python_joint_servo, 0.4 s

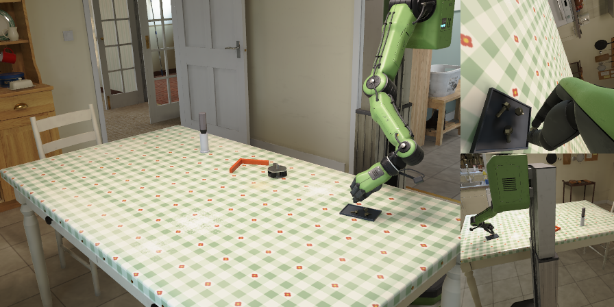R joints 4 39 49 -87 75, 202 -592 46, -56 12 -82, -21 -98 0, 0, tips 15 36 125, 16 57 126, 6 44 67, -10 41 60. Torso joints 844. Base. Camera 1050 -1756 686, -75 58 -32, 62 78 -5
arm.servo_j([0.064, 0.673, 0.857, -1.521, 1.314])
arm.gripper.move(0.000)
arm.move_thumb(0.015, 0.036, 0.125)
arm.move_index(0.016, 0.057, 0.126)
arm.move_middle(0.006, 0.044, 0.067)
arm.move_ring(-0.010, 0.041, 0.060)
torso.move(0.844)
base.move(0.000, 0.000, 0.000)

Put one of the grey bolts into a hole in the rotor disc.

arm.servo_j([0.067, 0.685, 1.049, -1.527, 1.294])
arm.move_thumb(0.017, 0.043, 0.123)
arm.move_index(0.017, 0.050, 0.124)
arm.move_middle(0.006, 0.044, 0.068)
base.move(0.000, 0.000, -0.001)
